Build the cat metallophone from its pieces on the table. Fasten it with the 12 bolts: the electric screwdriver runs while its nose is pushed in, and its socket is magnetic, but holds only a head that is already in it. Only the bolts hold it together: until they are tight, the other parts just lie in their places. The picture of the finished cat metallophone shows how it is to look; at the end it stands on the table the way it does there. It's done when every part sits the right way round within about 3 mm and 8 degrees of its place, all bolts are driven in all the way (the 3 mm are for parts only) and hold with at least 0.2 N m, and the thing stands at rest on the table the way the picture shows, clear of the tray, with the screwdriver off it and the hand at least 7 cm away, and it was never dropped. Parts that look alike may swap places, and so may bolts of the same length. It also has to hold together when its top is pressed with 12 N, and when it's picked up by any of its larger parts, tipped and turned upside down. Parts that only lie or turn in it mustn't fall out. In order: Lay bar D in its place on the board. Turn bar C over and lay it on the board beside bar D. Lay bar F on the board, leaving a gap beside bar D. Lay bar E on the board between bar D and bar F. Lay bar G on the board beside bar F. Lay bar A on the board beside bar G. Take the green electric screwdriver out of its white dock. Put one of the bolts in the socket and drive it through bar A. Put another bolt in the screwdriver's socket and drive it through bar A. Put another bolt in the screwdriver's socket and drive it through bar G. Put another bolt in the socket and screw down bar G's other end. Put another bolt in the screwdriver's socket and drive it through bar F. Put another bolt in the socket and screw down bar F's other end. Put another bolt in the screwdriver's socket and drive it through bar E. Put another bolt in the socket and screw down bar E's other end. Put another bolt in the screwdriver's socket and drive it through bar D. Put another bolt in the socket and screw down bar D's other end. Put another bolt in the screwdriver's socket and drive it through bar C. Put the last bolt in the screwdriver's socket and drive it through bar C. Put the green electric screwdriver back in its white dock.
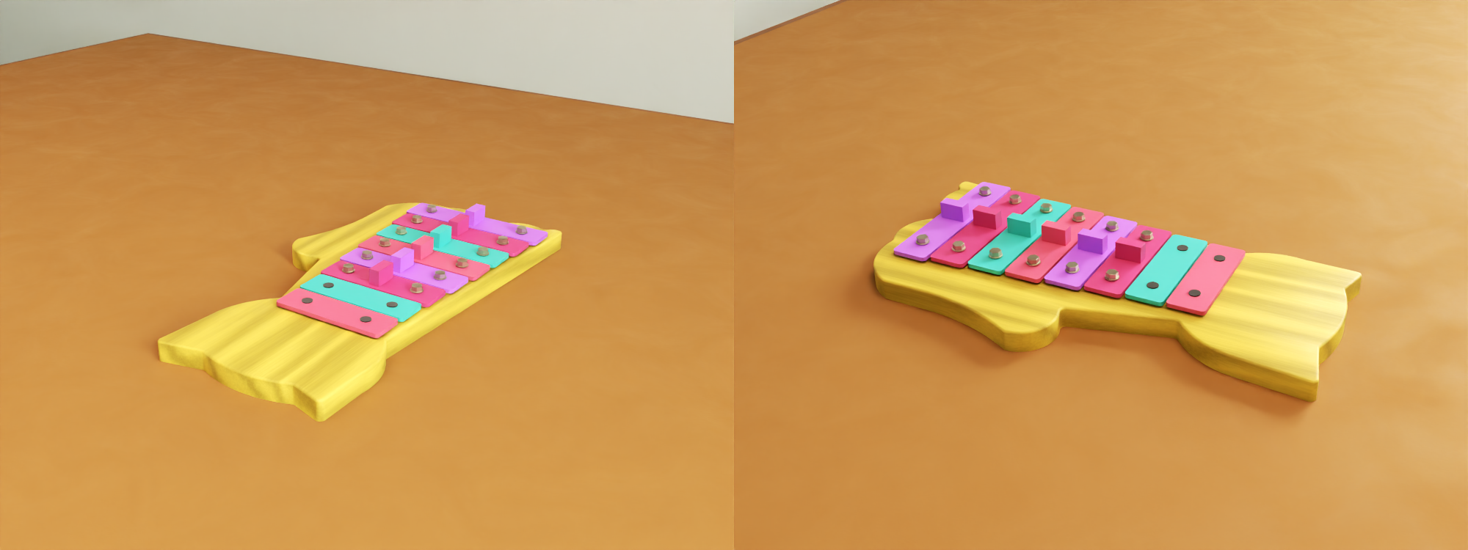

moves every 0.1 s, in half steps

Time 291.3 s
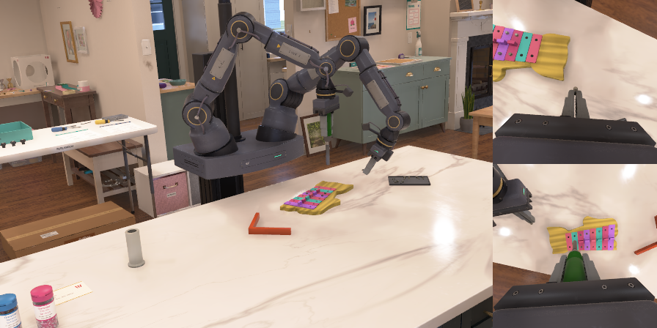C516 R562611706499600500442500418029e493515715 L598654725451584523545502589002e593542746

R516488504 L425482462515428550500
R512490502 L425482460509432558500
R508496500 L423480456502436564500
R504502500 L425476454494442568500
R500504500 L429474454488452568500
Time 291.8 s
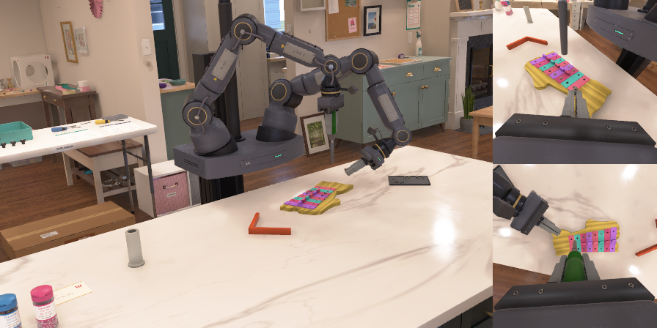C516 R566610707500600500442500418029e496517715 L578649713411542485484501599002e604556753

R500504500 L439478460486462564500
R500504500 L453482473487474552500
R500502500 L466486483487484536500
R498502500 L478490489492492520500
hold
